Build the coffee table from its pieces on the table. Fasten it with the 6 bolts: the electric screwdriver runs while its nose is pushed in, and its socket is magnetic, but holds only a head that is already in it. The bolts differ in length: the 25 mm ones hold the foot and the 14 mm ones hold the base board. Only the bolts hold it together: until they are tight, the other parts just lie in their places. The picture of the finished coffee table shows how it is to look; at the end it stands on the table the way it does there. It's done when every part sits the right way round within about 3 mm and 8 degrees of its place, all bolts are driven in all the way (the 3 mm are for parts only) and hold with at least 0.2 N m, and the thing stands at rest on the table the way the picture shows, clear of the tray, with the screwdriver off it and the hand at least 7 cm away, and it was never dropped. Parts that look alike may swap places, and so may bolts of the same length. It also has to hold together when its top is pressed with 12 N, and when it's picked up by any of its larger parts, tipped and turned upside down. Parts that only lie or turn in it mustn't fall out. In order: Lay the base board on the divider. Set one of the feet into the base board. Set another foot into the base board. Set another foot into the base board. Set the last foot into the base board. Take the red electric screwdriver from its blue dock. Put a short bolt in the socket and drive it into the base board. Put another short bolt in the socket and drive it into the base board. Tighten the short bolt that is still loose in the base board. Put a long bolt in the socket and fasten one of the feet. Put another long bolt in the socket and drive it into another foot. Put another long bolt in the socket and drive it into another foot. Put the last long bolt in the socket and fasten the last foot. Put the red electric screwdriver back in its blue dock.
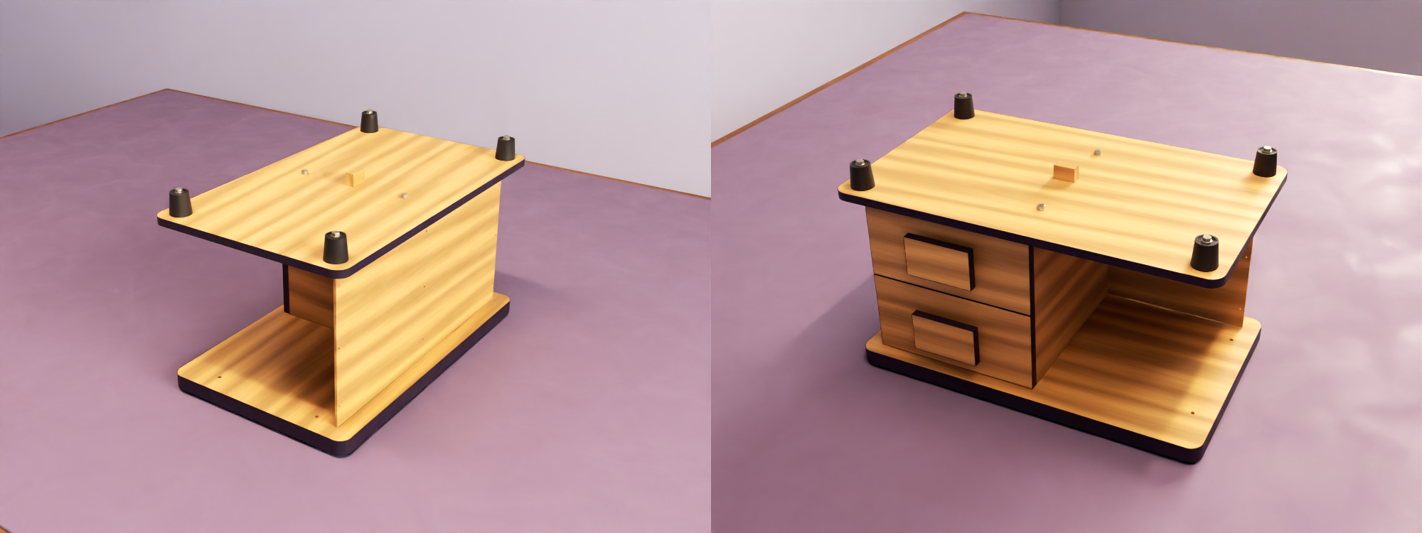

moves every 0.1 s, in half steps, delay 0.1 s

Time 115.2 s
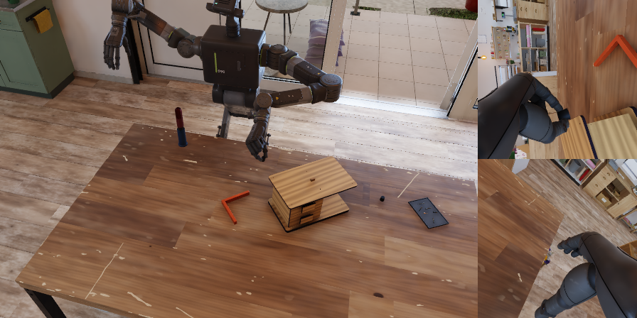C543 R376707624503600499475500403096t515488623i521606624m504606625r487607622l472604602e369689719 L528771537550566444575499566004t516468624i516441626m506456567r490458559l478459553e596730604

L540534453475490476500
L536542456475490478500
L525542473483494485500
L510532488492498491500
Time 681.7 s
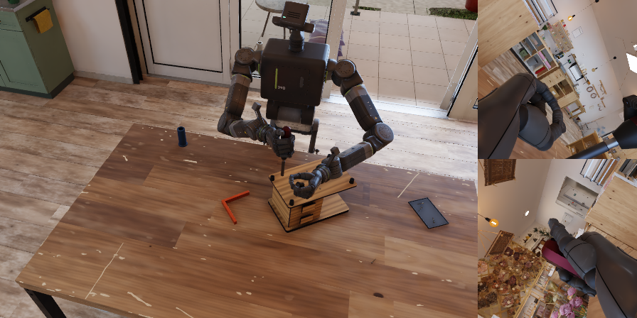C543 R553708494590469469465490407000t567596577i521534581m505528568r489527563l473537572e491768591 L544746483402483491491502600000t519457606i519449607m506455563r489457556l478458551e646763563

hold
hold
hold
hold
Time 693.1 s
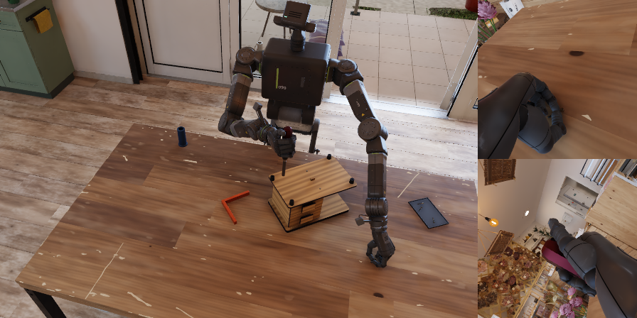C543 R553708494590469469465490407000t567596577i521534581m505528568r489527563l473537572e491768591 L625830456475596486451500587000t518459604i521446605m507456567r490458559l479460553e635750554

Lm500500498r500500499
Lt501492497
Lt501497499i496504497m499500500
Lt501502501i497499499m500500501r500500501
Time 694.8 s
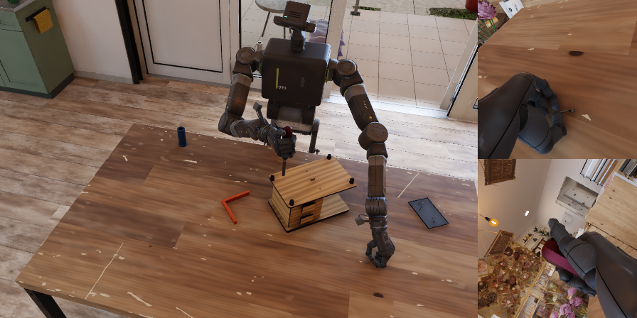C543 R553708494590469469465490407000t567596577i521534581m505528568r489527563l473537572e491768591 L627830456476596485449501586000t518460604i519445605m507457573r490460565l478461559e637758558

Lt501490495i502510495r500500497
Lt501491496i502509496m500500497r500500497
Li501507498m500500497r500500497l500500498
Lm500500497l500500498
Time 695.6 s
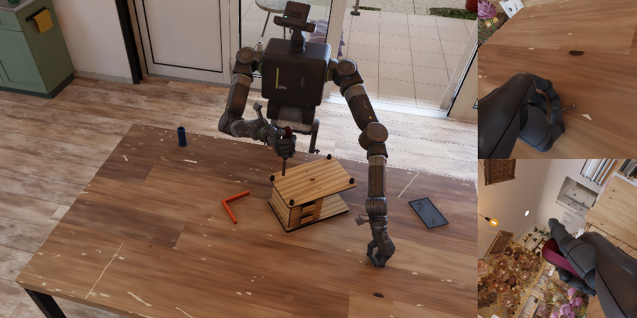C543 R553708494590469469465490407000t567596577i521534581m505528568r489527563l473537572e491768591 L628830455476596485449501586000t517458604i519447605m507457565r490459558l479459553e638758558

Lt503488493i502511494m500499498
Lt503487493l500499499
Lm500499499r499499499l500499499
Lm500499499
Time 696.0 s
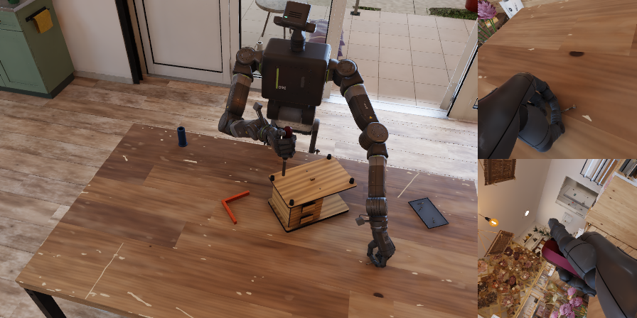C543 R553708494590469469465490407000t567596577i521534581m505528568r489527563l473537572e491768591 L628830455476596485449501586000t517457605i520447606m507455563r490458556l478458551e638758558

Li502512493r499499499
Lr500499499
Lt502489493i501510494m500500501r500499500
Lt502497497i501503498m500502503r500500503l501502503
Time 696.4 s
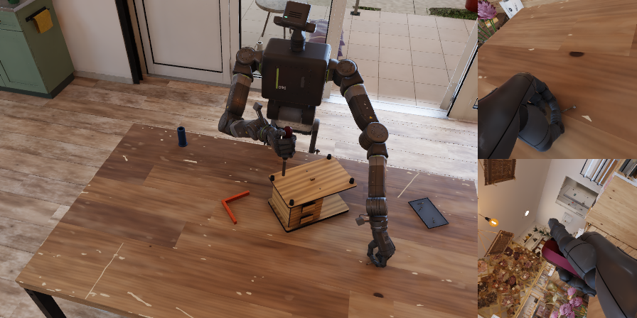C543 R553708494590469469465490407000t567596577i521534581m505528568r489527563l473537572e491768591 L628830455476596485449501586000t517457605i520447606m507455563r490457556l478458551e638758558

Lt501506501i499495501m500500507r500502509l501502506
Lt500509502i498492502m500501510r500501506l501502507
Lm500501508r500501503
Lt500507502i499495502m500500502r500500502l500501503
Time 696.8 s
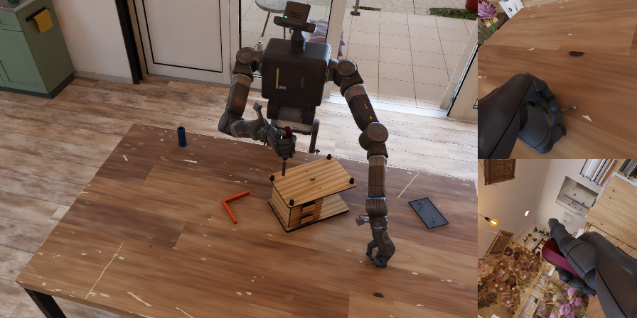C543 R553708494590469469465490407000t567596577i521534581m505528568r489527563l473537572e491768591 L628830455476596485449501586000t518463605i519442607m507457573r490459563l479460558e638758558

Lt500506502i499497501m499500502
Li499497501r500500502
L499498506t500504502r500500502
L499492506t499504502i499498501
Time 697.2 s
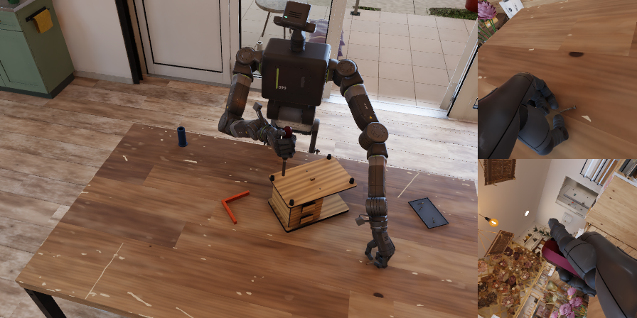C543 R553708494590469469465490407000t567596577i521534581m505528568r489527563l473537572e491768591 L628829455476596485449501586004t518467606i518439608m506457575r490459565l479461559e638758558

L508484511t500499500i500502500m500500499r500501500
L518472517t500493497i501507497m500500497r500500498l500499498
L529464525t501487494i502512494r500500497l501500497
L534462528t500500501i500499500m500500501r500500501l500500501
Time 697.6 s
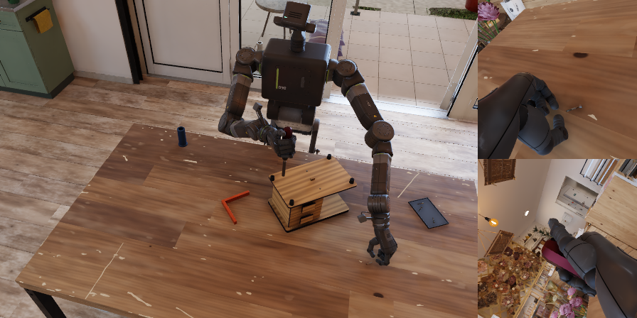C543 R553708494590469469465490407000t567596577i521534581m505528568r489527563l473537572e491768591 L631825458476596485449501586000t518462604i519445605m506457572r490459564l479461558e647756560

L531468524i499495503l500500502
L522476518502500500500t500506502l500500502
L511486512t499503500
L503490505t500501500
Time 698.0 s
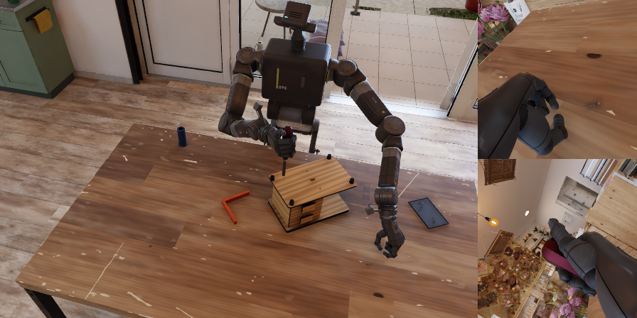C543 R553708494590469469465490407000t567596577i521534581m505528568r489527563l473537572e491768591 L637821462477596486449500586002t518466606i518440608m506457574r490460566l479461560e655753563

hold
hold
hold
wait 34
B500503500
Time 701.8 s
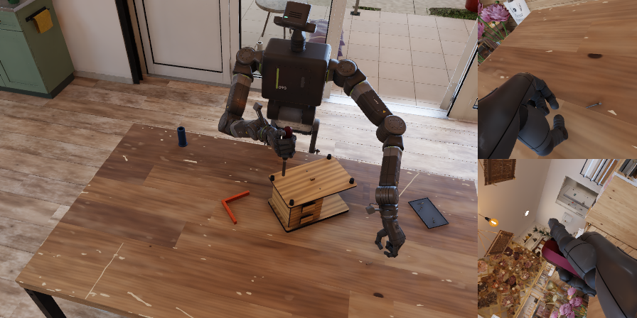C543 R553708494590469469465490407000t567596577i521534581m505528568r489527563l473537572e491768591 L637821462477596486449500586002t518466606i518440608m506457574r490460566l479461560e656753563

B500510500
B500519500
B500528500
B500536500
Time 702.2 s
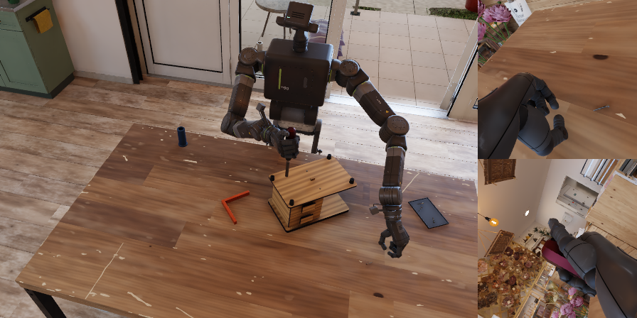C543 R561708492590469469465490407000t567596577i521534581m505528568r489527563l473537572e499768589 L645820459477596486449500586002t518466606i518440608m506457574r490460566l479461560e663753561

B500543500
B500549500
B500554500
B500556499
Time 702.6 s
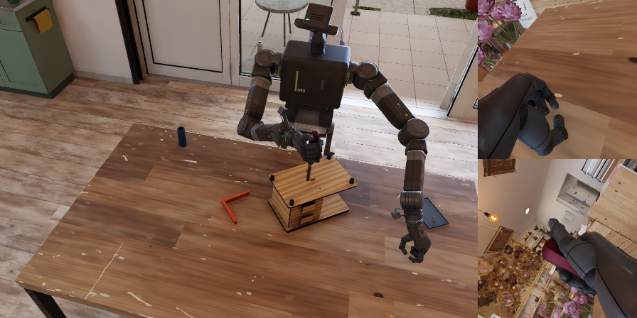C543 R583708486590469469465490407000t567596577i521534581m505528568r489527563l473537572e519768584 L667821453477596486449500586002t518466606i518440608m506457574r490460566l479461560e683753556

B500558499
L496496503 B500559500
B500557500
B501555500
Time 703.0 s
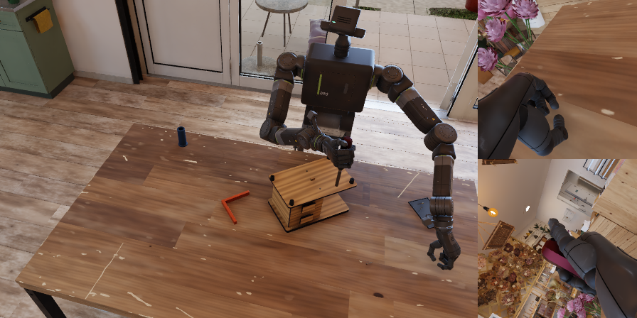C543 R608708479590469469465490407000t567596577i521534581m505528568r489527563l473537572e543768577 L691821446476596486449500586002t518466606i518440608m506457574r490460566l479461560e707753549

B501552500
B500546500
B500539499
B500531500
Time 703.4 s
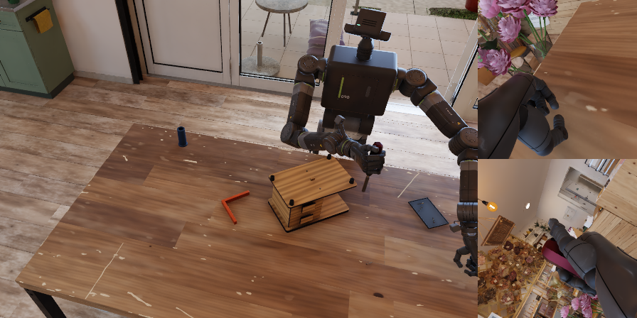C543 R627708474590469469464490407000t567596577i521534581m505528568r489527563l473537572e563768572 L710821441476596486449500586002t518466606i518440608m506457574r490460566l479461560e727753543

B500523500
B500515500
hold
hold
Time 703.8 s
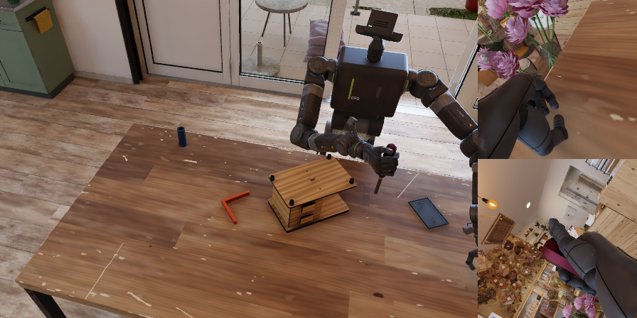C543 R632708473590469469464490407000t567596577i521534581m505528568r489527563l473537572e569768570 L715821440476596486449500586002t518466606i518440608m506457574r490460566l479461560e734753541

hold
hold
hold
hold
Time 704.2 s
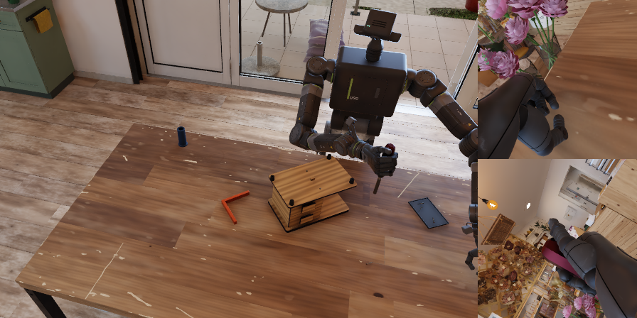C543 R631708473590469469464490407000t567596577i521534581m505528568r489527563l473537572e569768570 L714820440477596486449500586002t518466606i518440608m506457574r490460566l479461560e733753541

hold
hold
hold
hold
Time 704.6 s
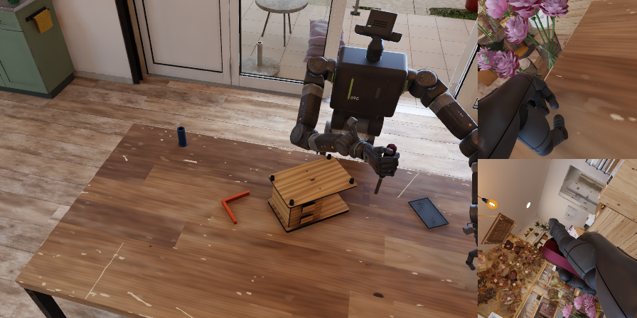C543 R631708473590469469464490407000t567596577i521534581m505528568r489527563l473537572e569768570 L714821440476596486449500586002t518466606i518440608m506457574r490460566l479461560e734753541

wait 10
Lt500501500i500499500
L491492506
L479488508500502500500
L460478512500504500500
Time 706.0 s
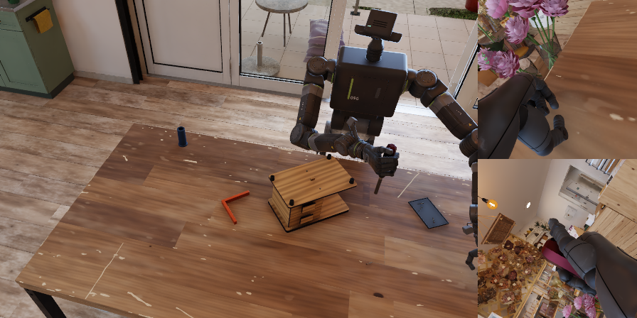C543 R631708473590469469464490407000t567596577i521534581m505528568r489527563l473537572e569768570 L713820440476596486450500586003t518467606i518440608m506457574r490460566l479461560e734753542

L438468514500506500500
L418464518500506500500
L406464521500508500500
L402470521500508500500
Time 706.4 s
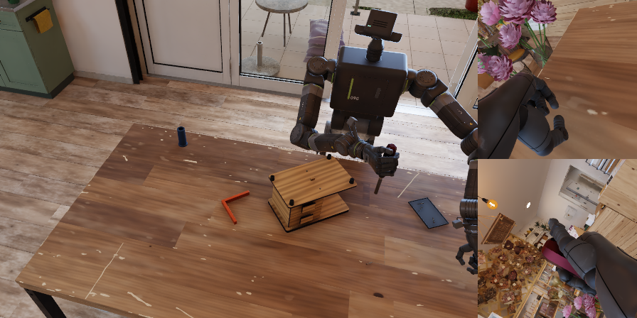C543 R631708473590469469464490407000t567596577i521534581m505528568r489527563l473537572e569768570 L700815443476596487453500588004t518467606i518440608m506457574r490460566l479461560e733752541

L400476522500508500500e475494485
L398484522500506500500
L396490523500506500500
L398498522500506500500
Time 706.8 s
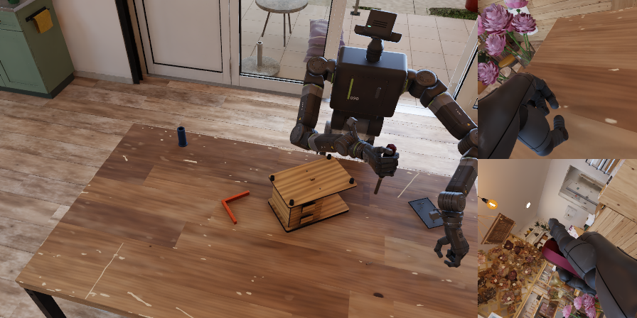C543 R631708473590469469464490407000t567596577i521534581m505528568r489527563l473537572e569768570 L676811448475596488458500591004t518467606i518440608m506457574r490460566l479461560e727752538

L398504522500506500500
L400512522e442510483
L402518521500504500500
L402524521
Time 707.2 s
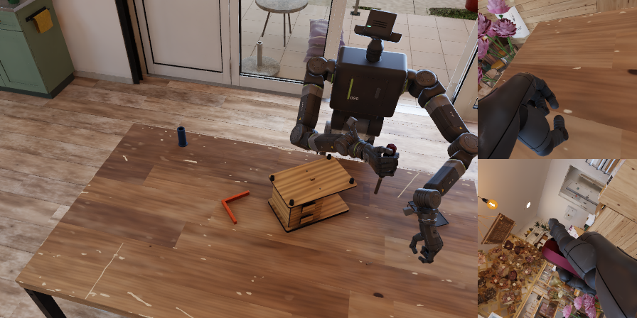C543 R631708473590469469464490407000t567596577i521534581m505528568r489527563l473537572e570768570 L658813452475596489461500592004t518467606i518440608m506457574r490460566l479461560e715754534

L402532521
L408532518498502500500
L420528516e429512500
L442522514
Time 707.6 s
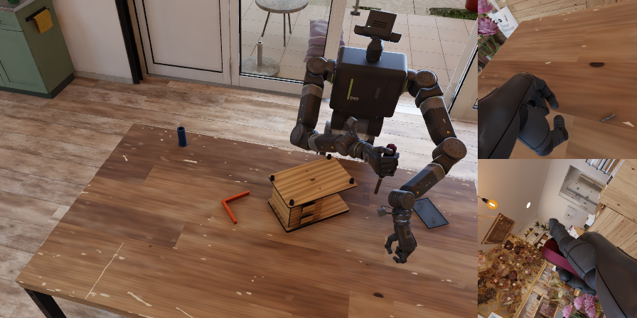C543 R631708473590469469464490407000t567596577i521534581m505528568r489527563l473537572e570768570 L638819455475596489462500593004t518467606i518440608m506457574r490460566l479461560e700759534

L462514512
L483508507
hold
hold
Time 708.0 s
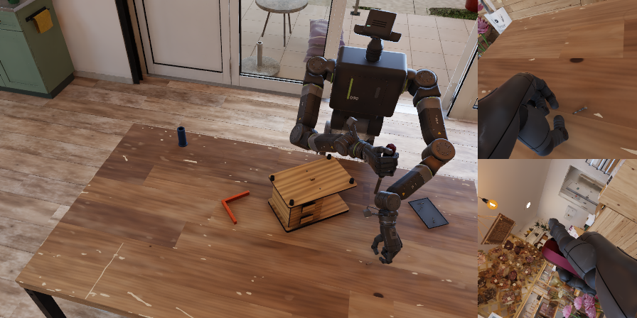C543 R631708473590469469464490407000t567596577i521534581m505528568r489527563l473537572e570768570 L631823457475596489462501593004t518467606i518440608m506457574r490460566l479461560e695760534

hold
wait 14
L498498502t500501500i500499500
L492500500
L481504496500502500500
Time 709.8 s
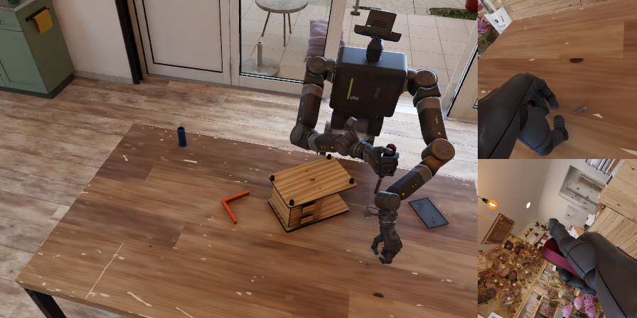C543 R631708473590469469464490407000t567596577i521534581m505528568r489527563l473537572e570768570 L631823457475596489462501593004t518467606i518439608m506457574r490460566l479461560e694760534

L466506493
L459510490500502500500
L468514492500502500500
L481518496
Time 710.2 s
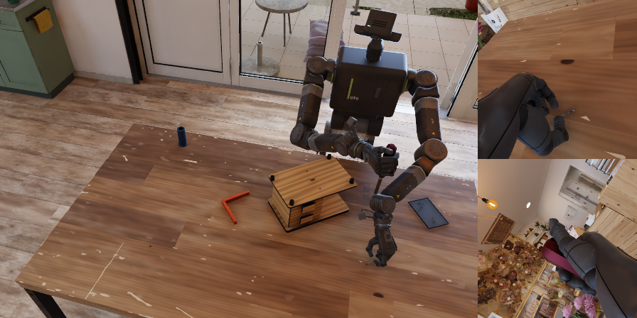C543 R631708473590469469464490407000t567596577i521534581m505528568r489527563l473537572e570768570 L625825454474596490464500593005t518468606i518439608m506457574r490460566l479461560e684760535

L494516499
L498512502
hold
hold
